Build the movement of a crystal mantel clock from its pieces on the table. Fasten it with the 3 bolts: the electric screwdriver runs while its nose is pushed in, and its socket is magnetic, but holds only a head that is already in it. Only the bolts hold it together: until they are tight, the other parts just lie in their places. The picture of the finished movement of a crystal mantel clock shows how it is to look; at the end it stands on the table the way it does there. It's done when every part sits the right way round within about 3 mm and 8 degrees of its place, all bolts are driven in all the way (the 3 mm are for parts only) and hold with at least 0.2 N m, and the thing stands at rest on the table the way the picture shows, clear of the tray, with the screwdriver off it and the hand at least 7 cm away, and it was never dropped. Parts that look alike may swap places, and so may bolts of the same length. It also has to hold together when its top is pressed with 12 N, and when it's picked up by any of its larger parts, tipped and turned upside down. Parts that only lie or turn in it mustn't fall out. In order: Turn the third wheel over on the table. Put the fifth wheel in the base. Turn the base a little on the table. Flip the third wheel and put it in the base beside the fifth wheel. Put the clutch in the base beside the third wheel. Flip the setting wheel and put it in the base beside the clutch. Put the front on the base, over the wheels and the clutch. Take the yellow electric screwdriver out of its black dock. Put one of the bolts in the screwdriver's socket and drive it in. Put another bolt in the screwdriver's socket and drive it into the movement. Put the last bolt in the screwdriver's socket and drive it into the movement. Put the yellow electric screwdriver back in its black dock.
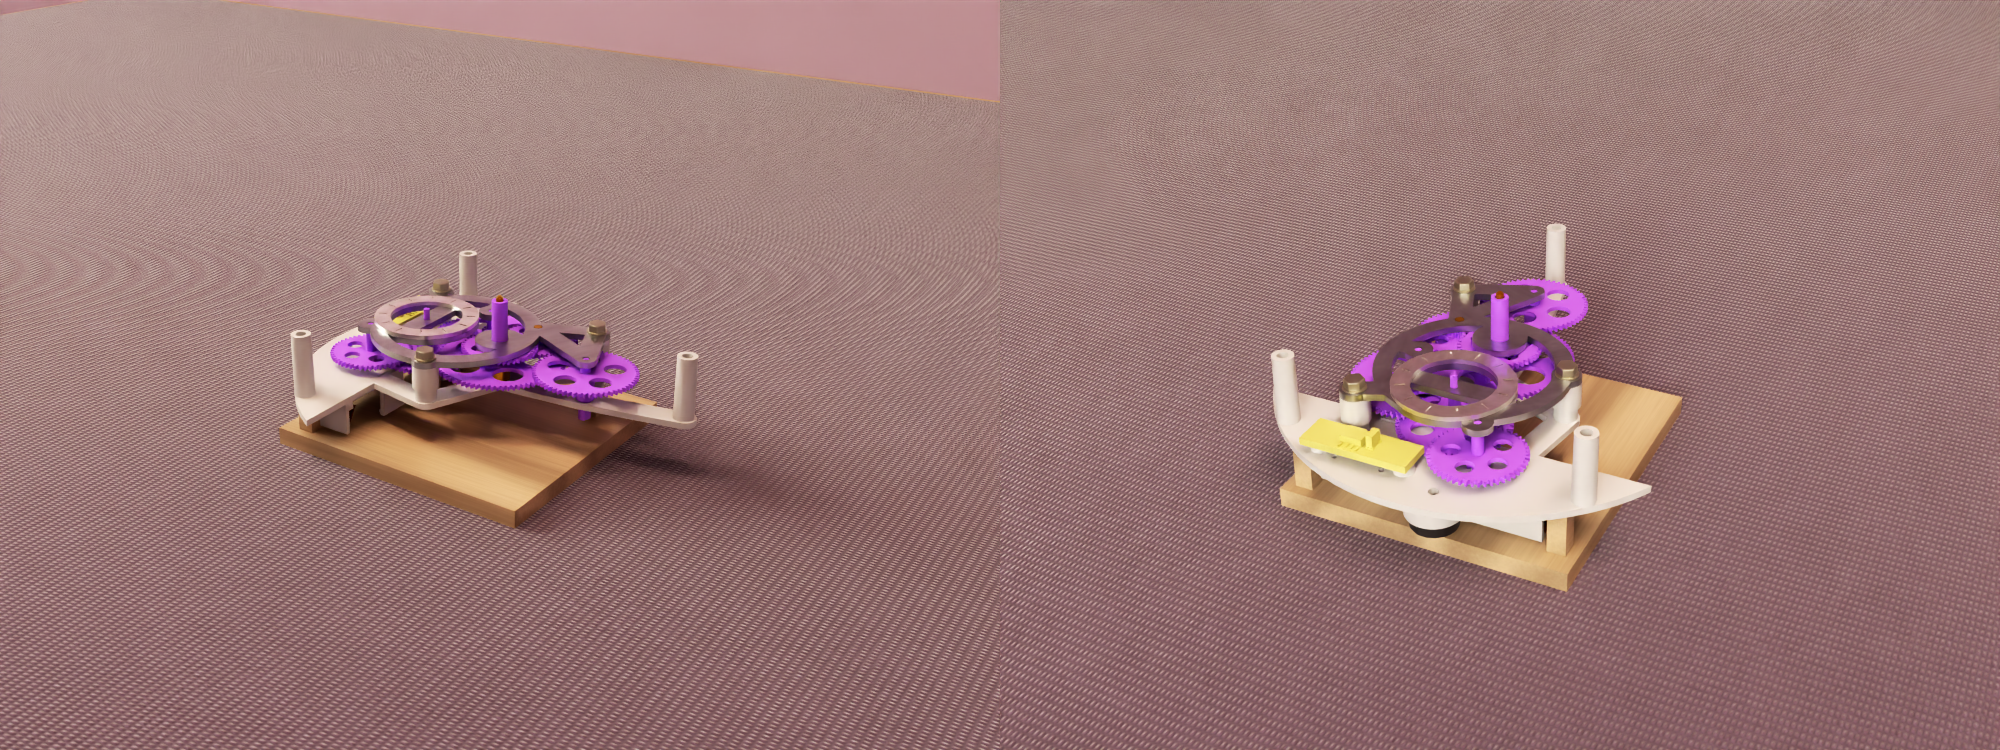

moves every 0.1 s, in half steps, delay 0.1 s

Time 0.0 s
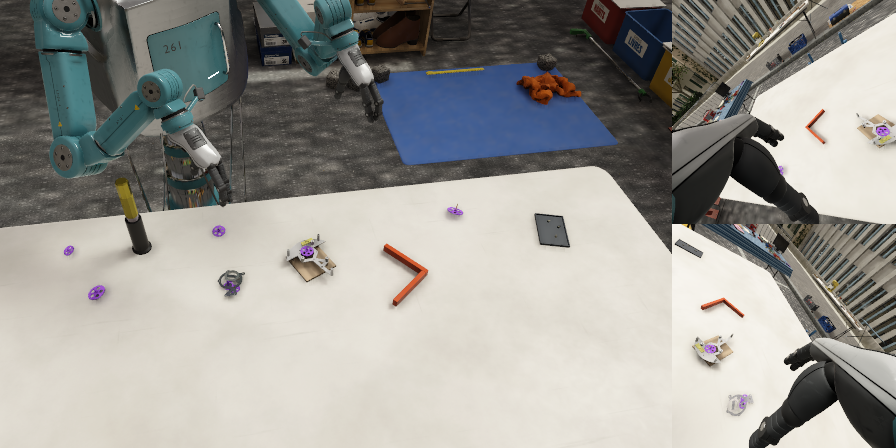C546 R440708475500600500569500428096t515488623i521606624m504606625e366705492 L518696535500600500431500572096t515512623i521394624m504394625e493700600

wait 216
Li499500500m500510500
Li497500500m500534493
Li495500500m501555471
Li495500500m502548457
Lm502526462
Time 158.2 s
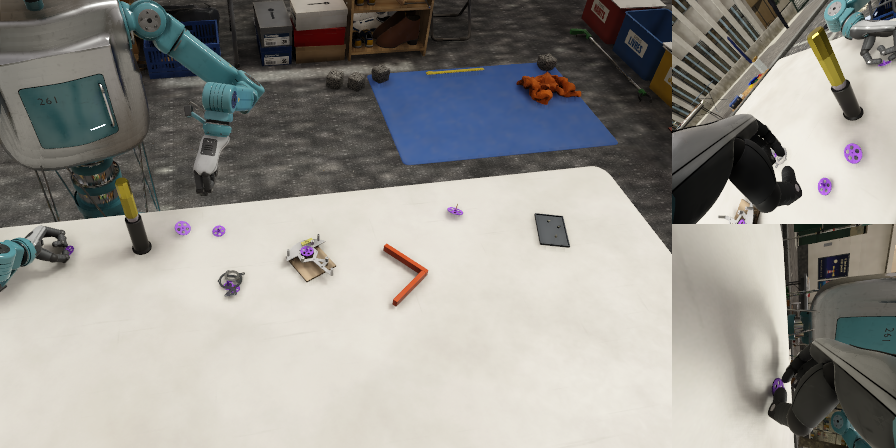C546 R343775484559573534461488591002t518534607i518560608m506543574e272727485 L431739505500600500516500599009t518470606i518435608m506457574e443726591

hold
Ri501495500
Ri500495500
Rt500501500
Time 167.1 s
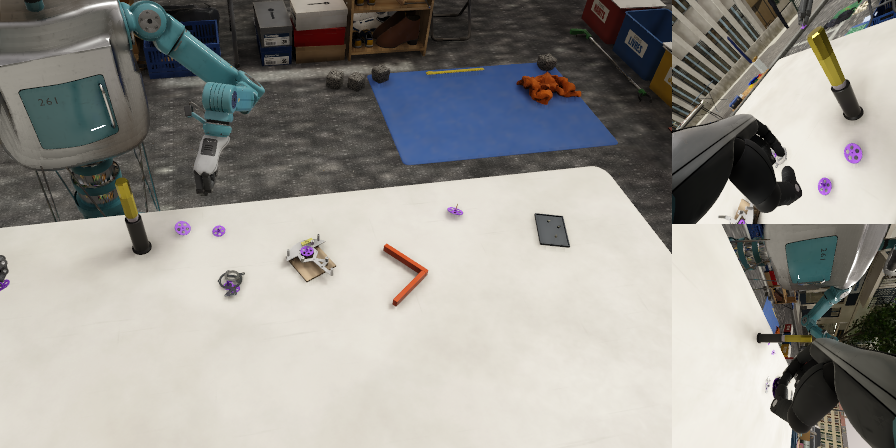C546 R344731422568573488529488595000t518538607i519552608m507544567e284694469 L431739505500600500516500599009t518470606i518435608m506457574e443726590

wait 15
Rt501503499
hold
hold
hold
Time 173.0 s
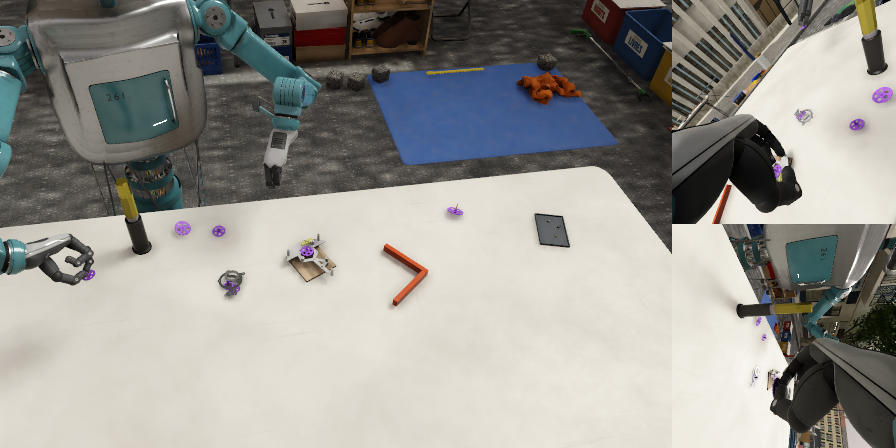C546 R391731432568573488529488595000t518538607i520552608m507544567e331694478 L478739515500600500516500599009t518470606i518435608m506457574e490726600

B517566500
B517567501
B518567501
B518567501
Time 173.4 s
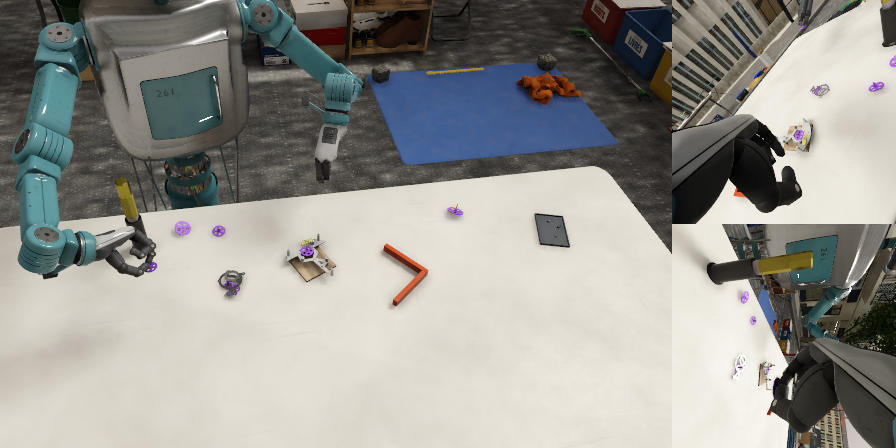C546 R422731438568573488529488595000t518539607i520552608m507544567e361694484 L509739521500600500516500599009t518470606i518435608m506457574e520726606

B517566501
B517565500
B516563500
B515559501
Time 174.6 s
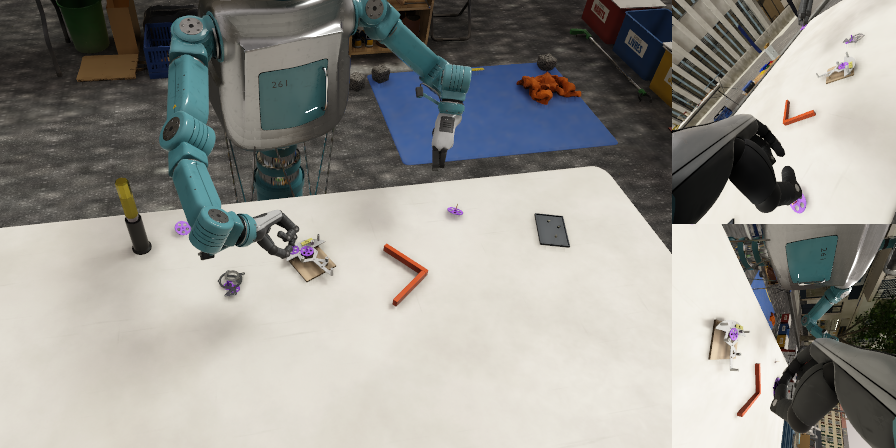C546 R489731451568573489528488595000t518539606i520552608m507544567e428694497 L576739535499600500515500599009t518470606i518435608m506457574e586726620

B502508500
hold
hold
hold
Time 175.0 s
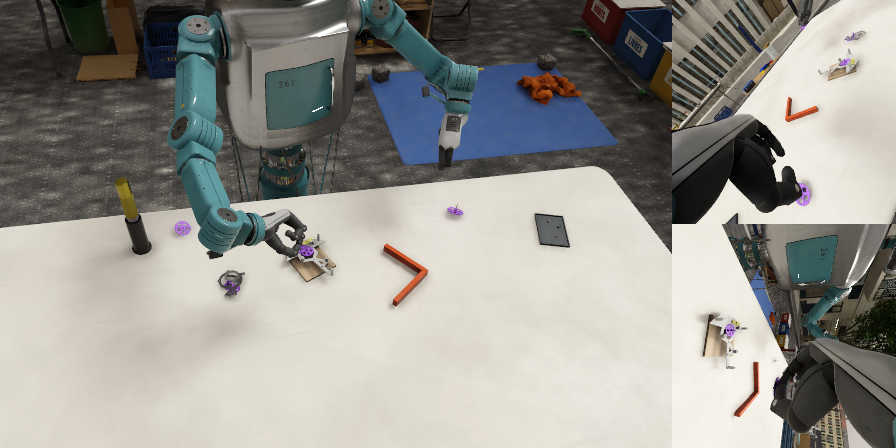C546 R490731452568573489528488595000t518539606i520552608m507544567e430694498 L577739535500600500515500599009t518470606i518435608m506457574e588726621

hold
hold
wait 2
Rt500502499
hold
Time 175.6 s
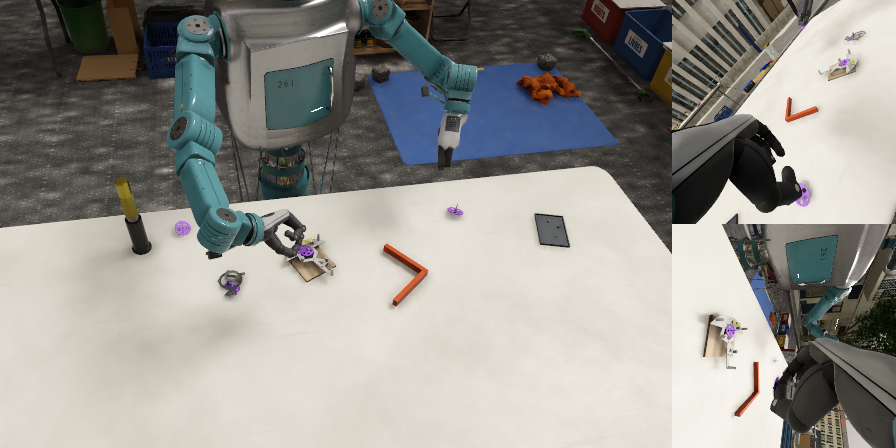C546 R491731452568573489528488595000t518539606i520552608m507544567e430694498 L577739535500600500515500599009t518470606i518435608m506457574e588726621

hold
hold
hold
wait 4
Ri500496497
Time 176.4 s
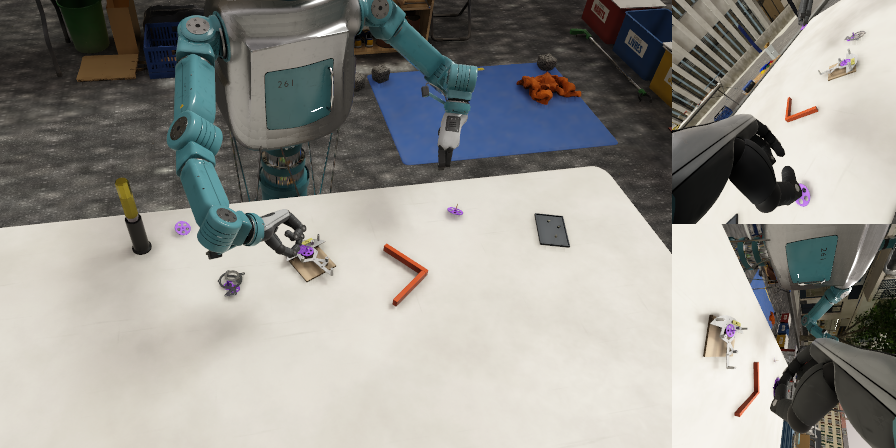C546 R491731452568573489528488595000t518539606i520552608m507544567e430694498 L577739535500600500515500599009t518470606i518435608m506457574e588726621

hold
hold
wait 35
L499500499
R500506506 L485502487496502498500
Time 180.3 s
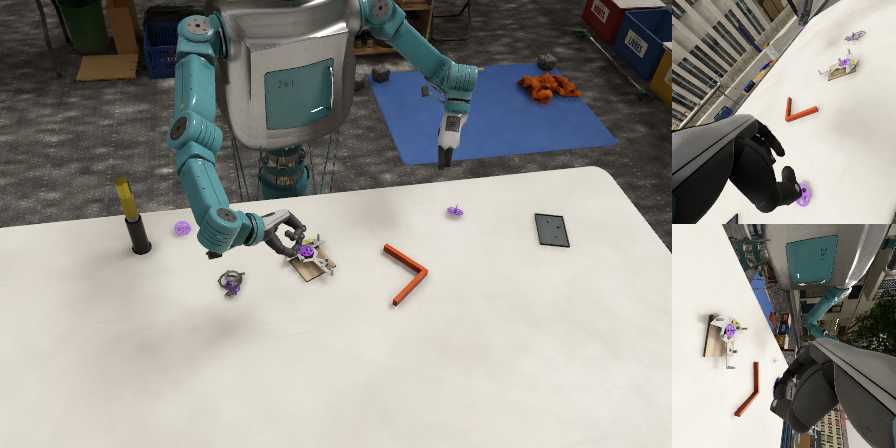C546 R491731452568573489528488595000t518539606i519552608m507544567e430694498 L577739535500600500515500599009t518470606i518435608m506457574e588726621

R500512511500498500500 L467506468493504496500
R498516516 L443510449486508491500
R497518520500496500500 L427512434480512488500
R495524527501494501500 L420512430475514485500
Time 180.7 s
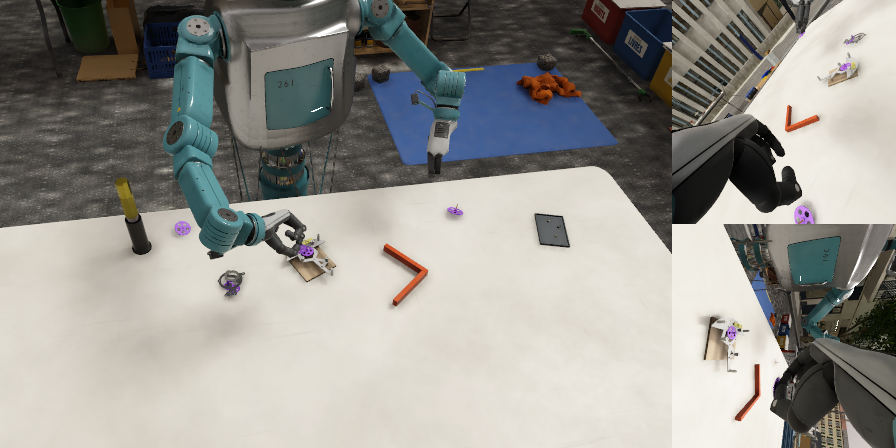C546 R490734455568573490527489596000t518539606i519552608m507544567e426700499 L567741525505599491521508597009t518470606i518435608m506457574e583730613

R496530531501494501500 L420512430474516484500
R498536538501492501500 L420514433472518482500
R497542544501488501500 L422514433471518481500
R497550552501486501500 L425514436471516478500
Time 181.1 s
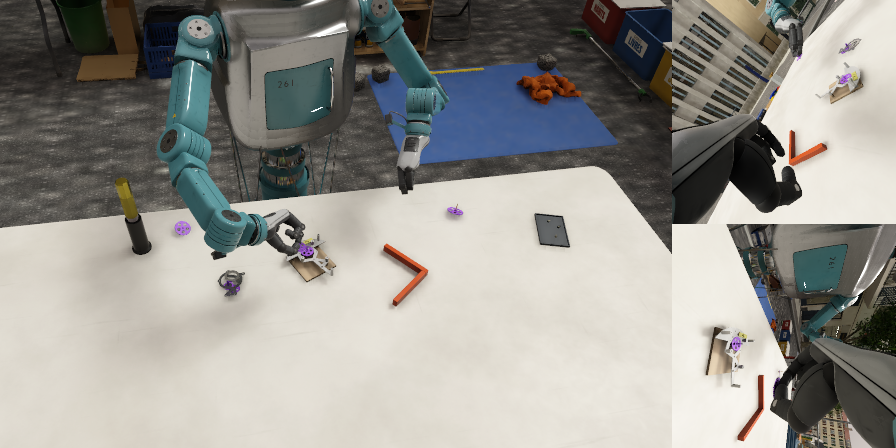C546 R490741463567574494521488597000t518539606i519552608m507544567e421707501 L551744509515594470535523591009t518470606i518435608m506457574e574736605

R498558559503484500500 L427514437471516478500
R498560562503484500500 L425514439474516478500
R497560561501484501500 L427514440472516477500
R497556555501486501500 L427514437474514475500
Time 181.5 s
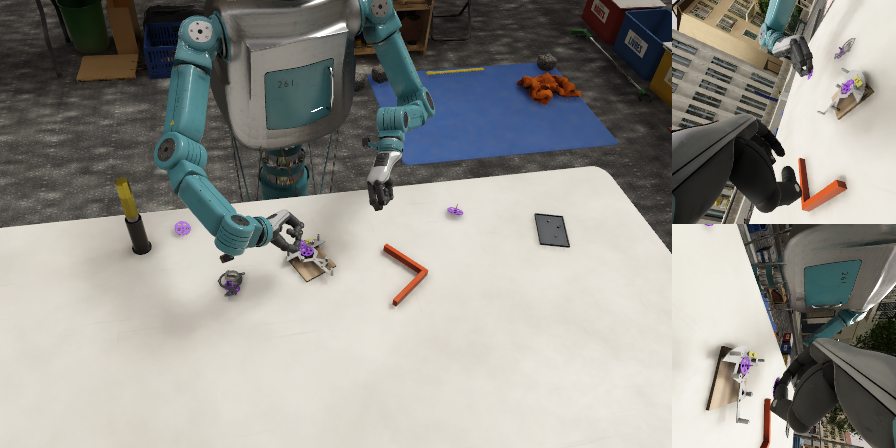C546 R489754476567574503510487599000t518539606i519552608m507544567e417716506 L535746495526583450549533581009t518470606i518435608m506457574e564740598

R496548548501488501500 L425514436475514474500
R498538538501492501500e487516512 L424514432475514474500
R498530527500494500500 L424518432475512474500
R498522516 L427520432478510477500
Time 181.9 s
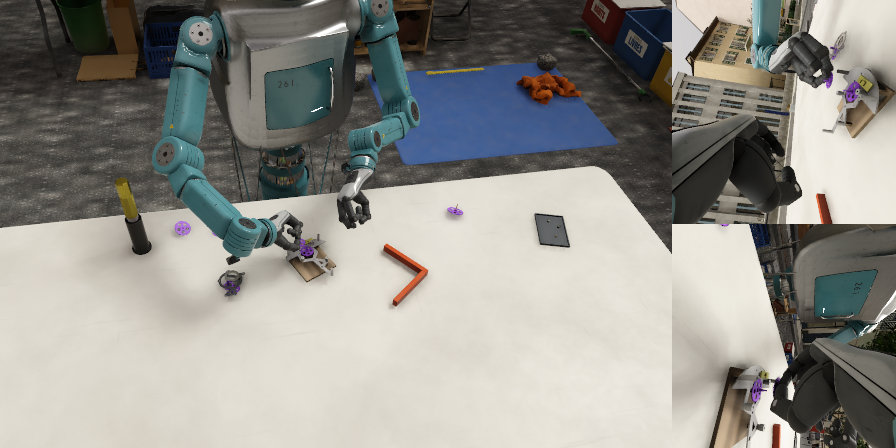C546 R489762485566575507503487599000t518539606i519552608m507544567e414721509 L520748480535567434563535569009t518470606i518435608m506457574e552741589

R498518510 L431520436482508481500
R498512504 L443516449488506487500
R500510500 L457512464492504491500e471486470
L474508475494502494500
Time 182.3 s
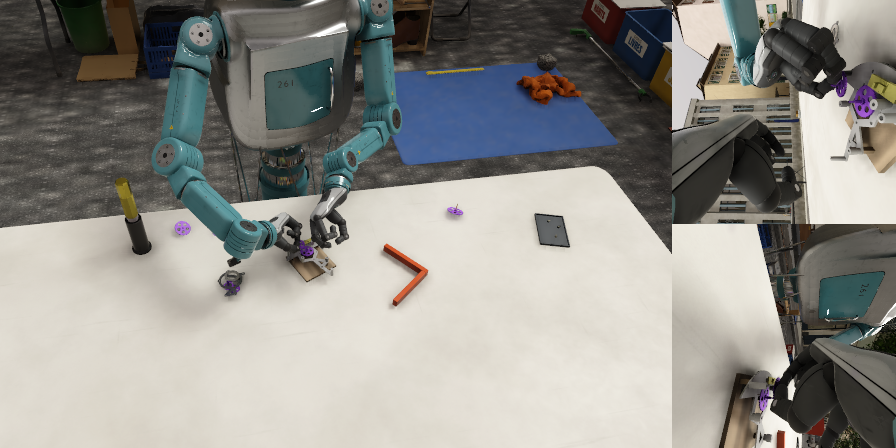C546 R488765486566575508503487599000t518539606i519552608m507544567e414722510 L507751468538556427570535563009t518470606i518435608m506457574e540739581

L483506483496502496500e493488481
R500500500 L489504491
hold
L500502500
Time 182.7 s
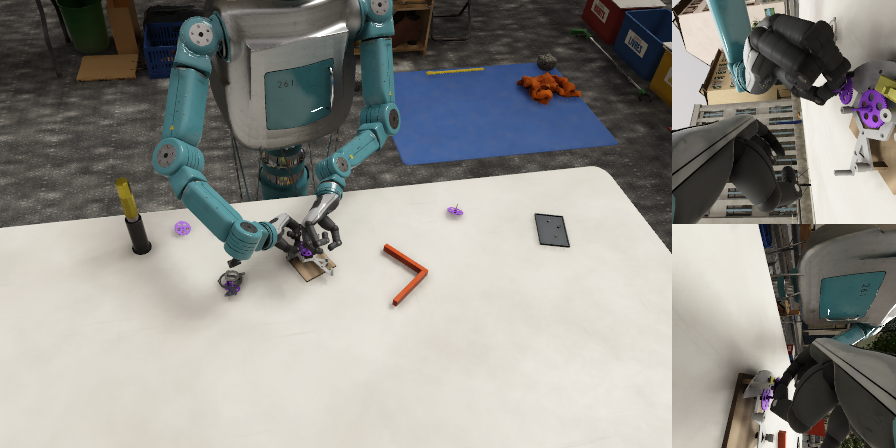C546 R488766486566575508503487599000t518539606i519552608m507544567e415722510 L505751466539554425571535562009t518470606i518435608m506457574e539738579

hold
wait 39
Rt499502499
hold
hold
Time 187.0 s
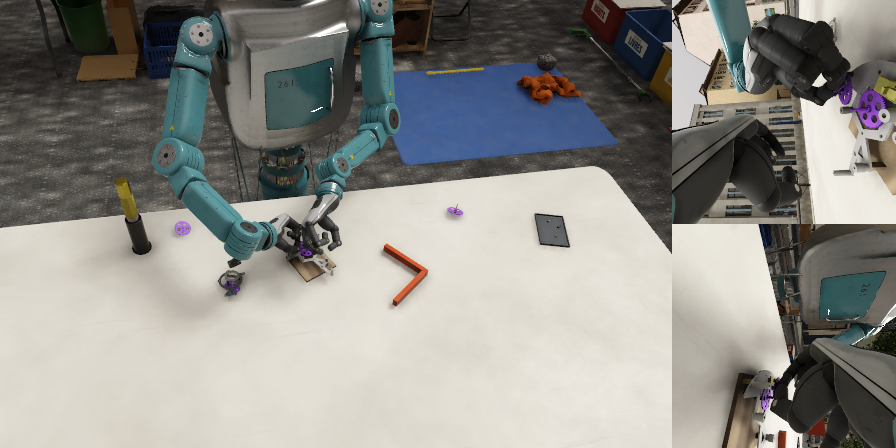C546 R488766486566575508503487599000t518538606i519552608m507544567e415722510 L505752466539554425571534562009t518470606i518435608m506457574e539738579

hold
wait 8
R500500500500498500500t500502499
R499502501494486497500
R496504501489476491500
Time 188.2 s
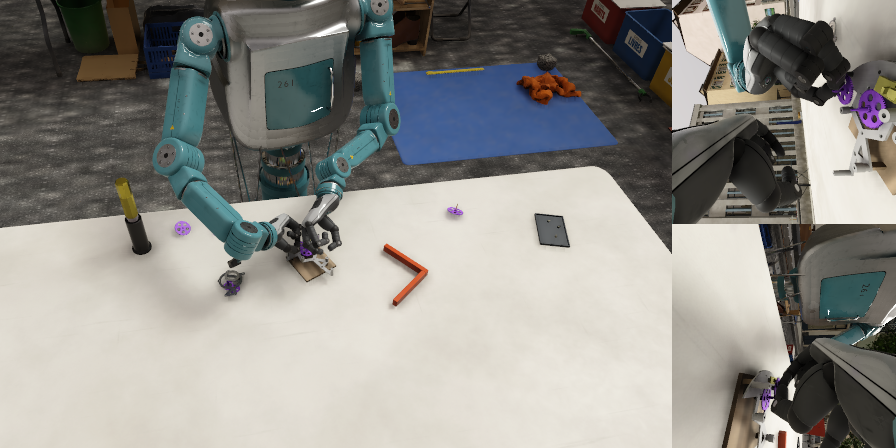C546 R488766486566574509501487599000t517538606i519551608m507544567e416722510 L505752466539554425571534562009t518470606i518435608m506457574e539738579

R494512500489482483500
R494520500492494477500
R497518500498500483500
R501510499
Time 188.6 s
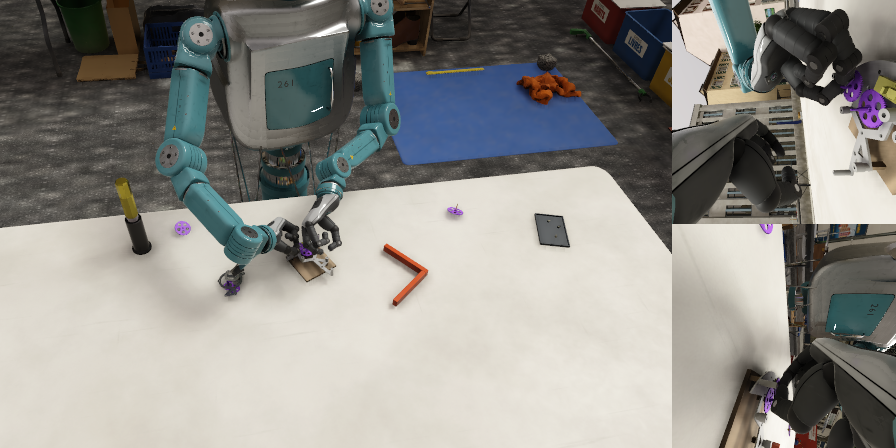C546 R487768486574566511490495599000t517538606i519551608m507544567e416723511 L505752466539554425571534562009t518470606i518435608m506457574e539738579

hold
hold
hold
hold
hold
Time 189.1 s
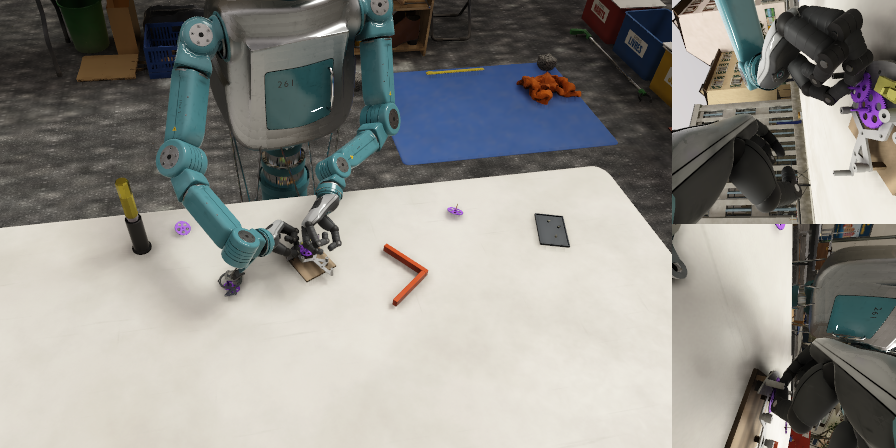C546 R488769486575565511490495599000t517538606i519551608m507544567e416723511 L505752466539554425571534562009t518470606i518435608m506457574e539738579

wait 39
Rt501503499
hold
hold
hold
R500502500506508494500
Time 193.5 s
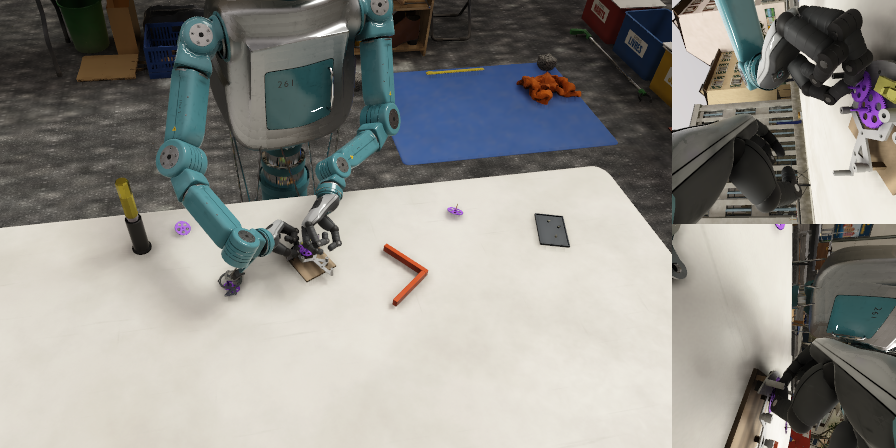C546 R488769486575565511490495599000t518539606i519552608m507544567e416723511 L505752466539554425571534562009t518470606i518435608m506457574e539738579

R499502501512518486500
R499502501510516488500
R500502500
hold
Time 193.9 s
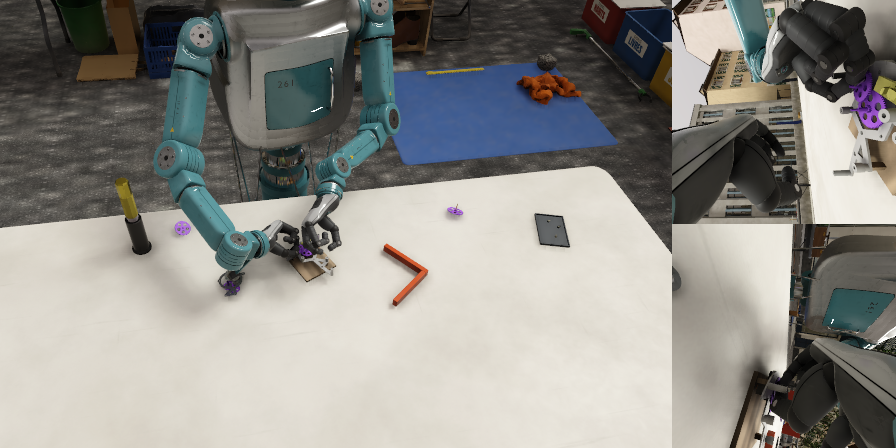C546 R488769486580559508499489599000t518539606i519552608m507544567e414726513 L505752466539554425571534562009t518470606i518435608m506457574e539738579

R501502501
hold
hold
hold
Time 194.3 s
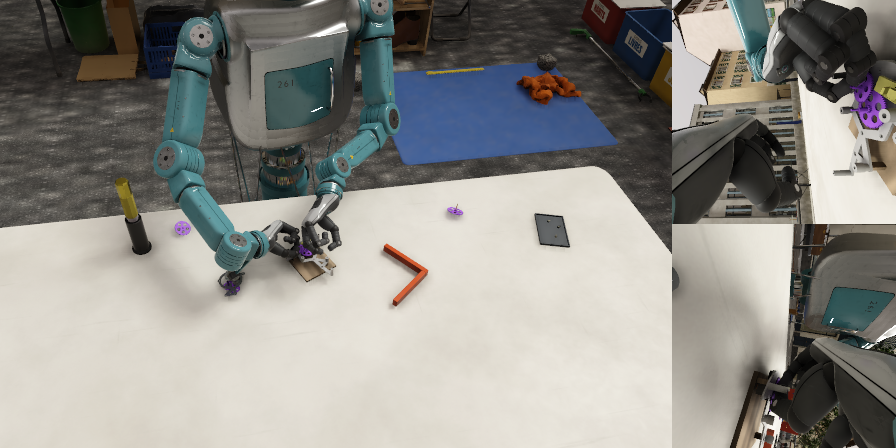C546 R488769486580559508499489599000t518539606i519552608m507544567e414726513 L505752466539554425571534562009t518470606i518435608m506457574e539738579

R497502500
hold
R499502499
hold
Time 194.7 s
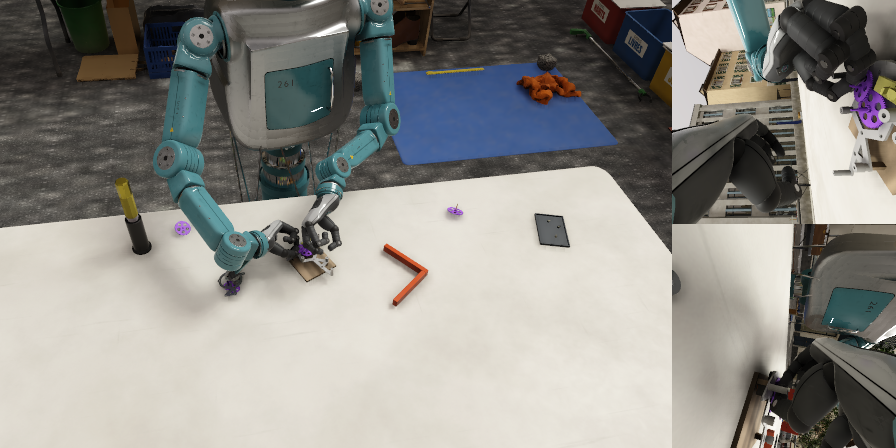C546 R488769486580559508499489599000t518539606i519552608m507544567e413726513 L505752466539554425571534562009t518470606i518435608m506457574e539738579

R501502499
R503502497
R503502500
hold
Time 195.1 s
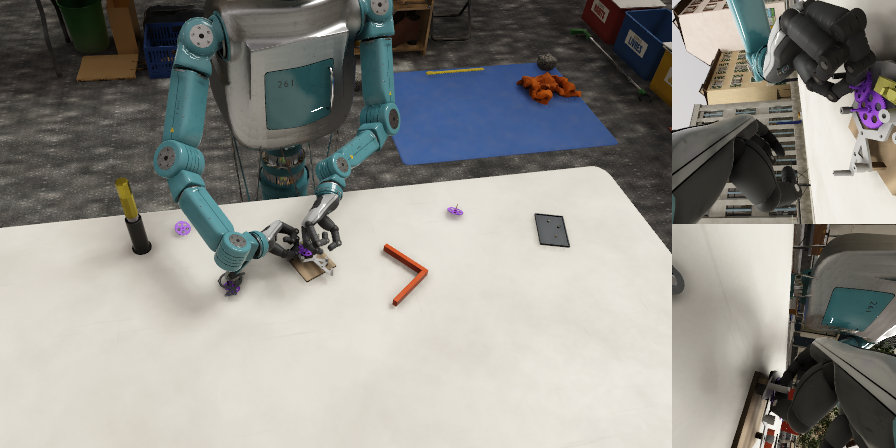C546 R488770486580559508499489599000t518539606i519552608m507544567e414726513 L505752466539554425571534562009t518470606i518435608m506457574e539738579

hold
R500500503
hold
R499500501
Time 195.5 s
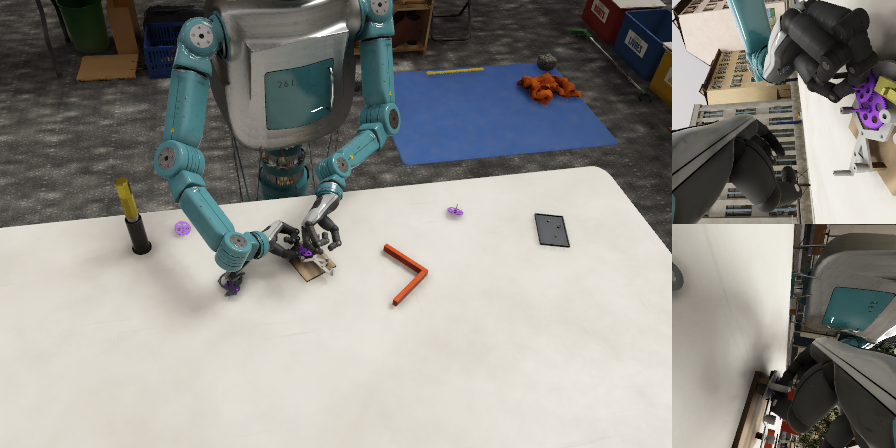C546 R488770486580559508498489599000t518539606i519551608m507544567e414726513 L505752466539554425571534562009t518470606i518435608m506457574e539738579

hold
R499500499
hold
R500500497
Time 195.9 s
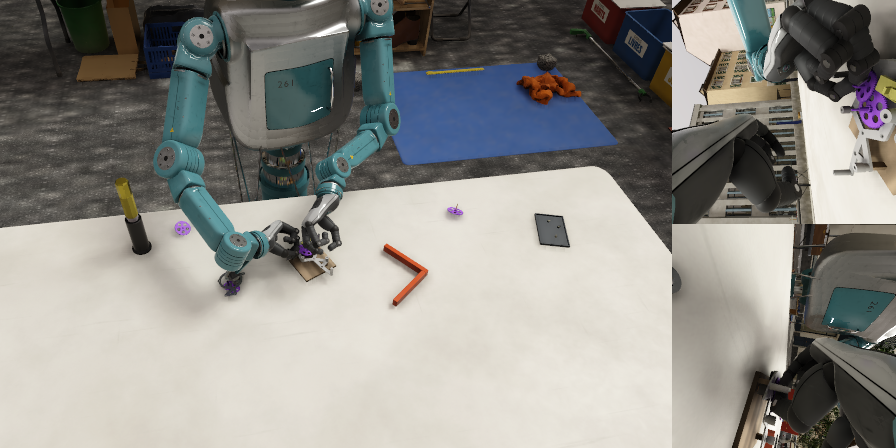C546 R488770486580559508499489599000t518539606i519551608m507544567e414726513 L505752466539554425571534562009t518470606i518435608m506457574e539738579

hold
hold
R501500501
hold
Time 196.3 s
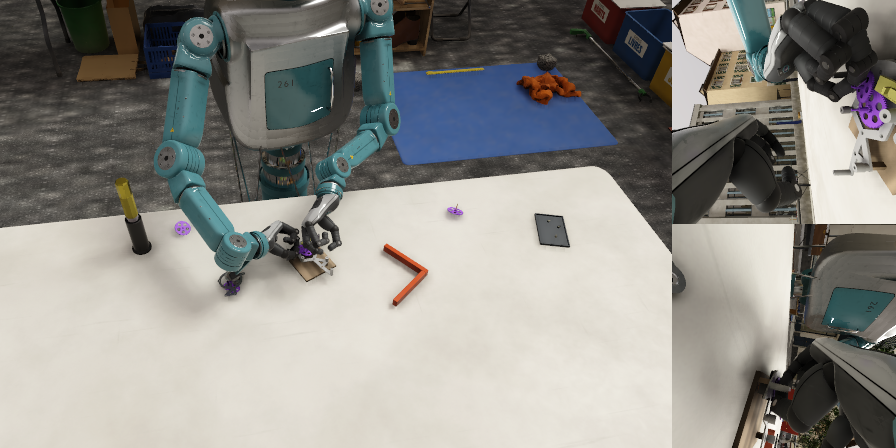C546 R488770486580559508498489599000t518539606i519551608m507544567e414726513 L505752466539554425571534562009t518470606i518435608m506457574e539738579

hold
hold
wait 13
Rt499502500
hold
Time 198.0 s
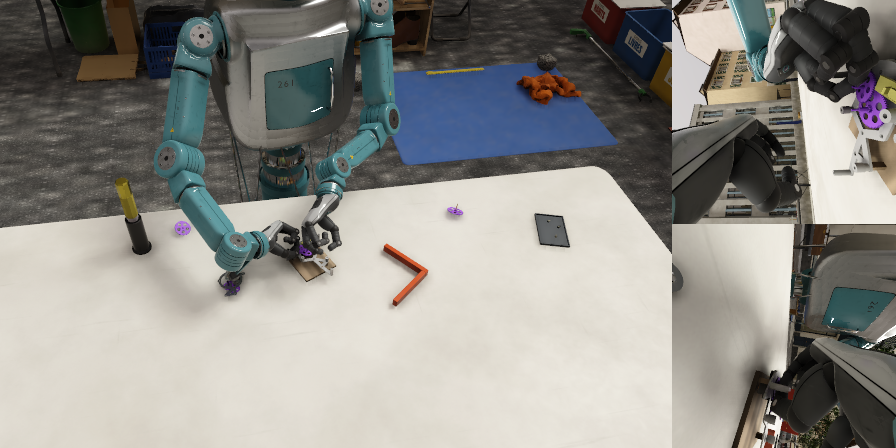C546 R488770486580559508499489599000t518539607i519551608m507544567e414726513 L505752466539554425571534562009t518470606i518435608m506457574e539738579

hold
Rt500502499
hold
hold
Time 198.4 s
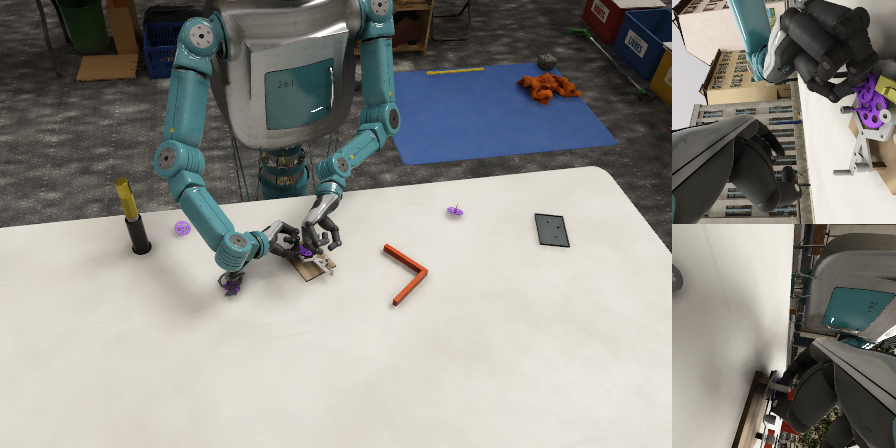C546 R488770486580559508499489599000t518538607i519551608m507544567e414726513 L505752466539554425571534562009t518470606i518435608m506457574e539738579

hold
hold
Ri501497498
hold
Rt500503498
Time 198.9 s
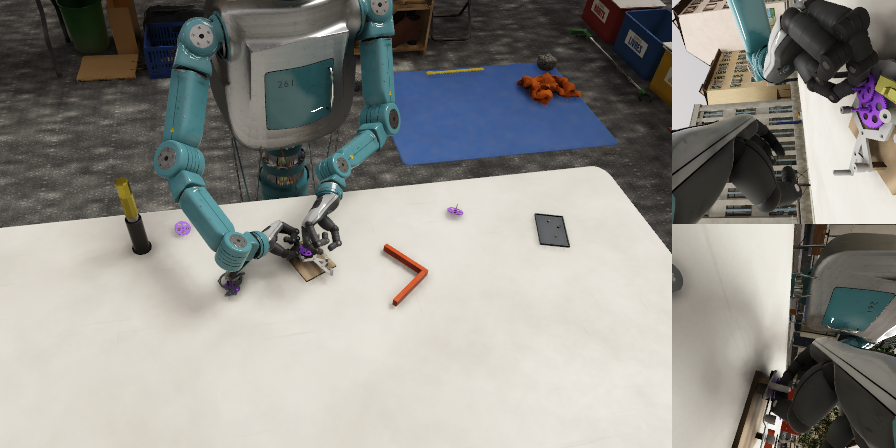C546 R488770486580559508499489599000t518538607i520551607m507544567e414726513 L505752466539554425571534562009t518470606i518435608m506457574e539738579

hold
Ri500499500
hold
hold
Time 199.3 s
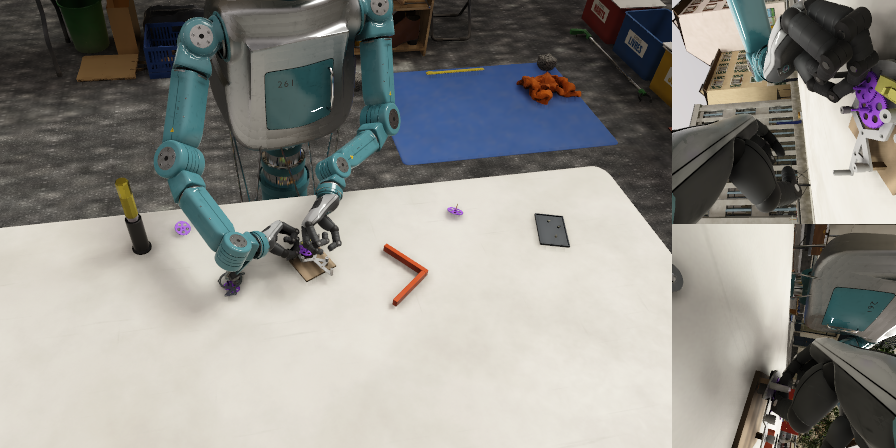C546 R488770486580559508499489599000t517539606i520550607m507544567e414726513 L505752466539554425571534562009t518470606i518435608m506457574e539738579

Rt501503499
Ri500498499
hold
Rt500503499
hold
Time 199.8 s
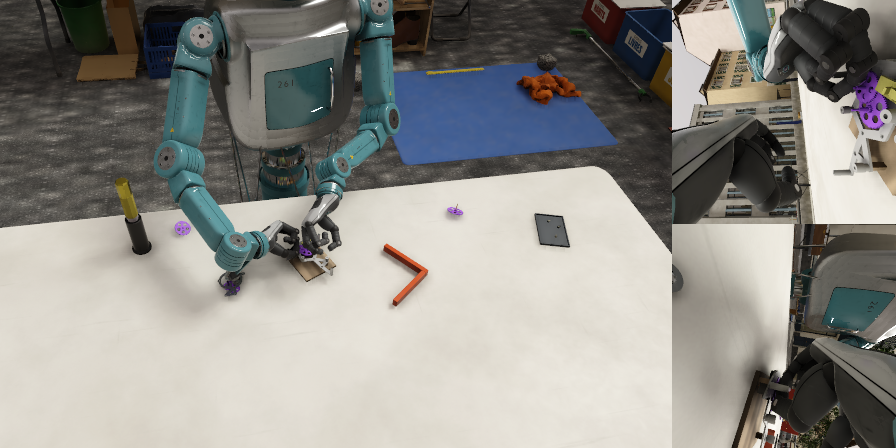C546 R488770486580559508499489599000t518540606i519550607m507544567e414726513 L505752466539554425571534562009t518470606i518435608m506457574e539738579

hold
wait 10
R500500500500500503500
R503500500500500511500
R503500500498500518500
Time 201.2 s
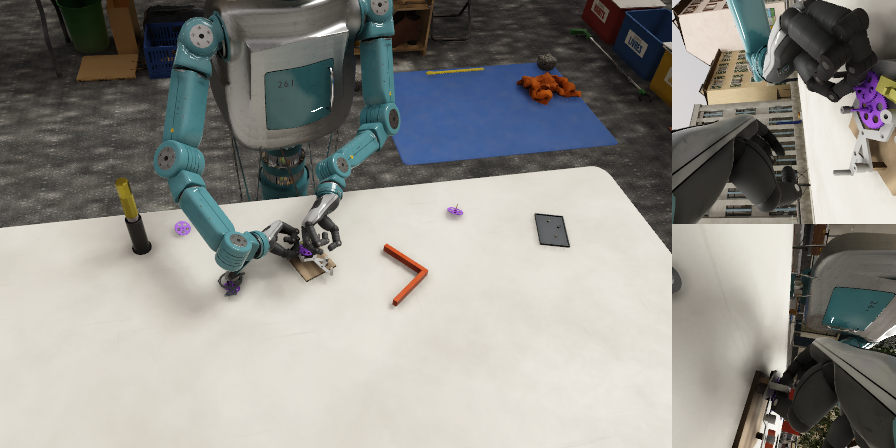C546 R488770486578562508499489599000t517540606i519550607m507544567e414725513 L505752466539554425571534562009t518470606i518435608m506457574e539738579

R503500500497500514500
hold
hold
hold
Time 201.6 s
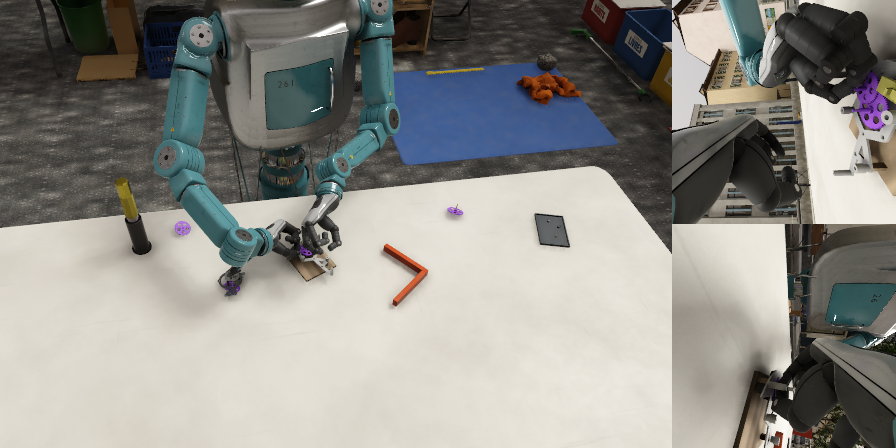C546 R488770486574567507500490600000t517540606i519550607m507544567e414725512 L505752466539554425571534562009t518470606i518435608m506457574e539738579

hold
hold
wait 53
Rt501500499i500502500m500500502
Rt500496500i499507501m500501504
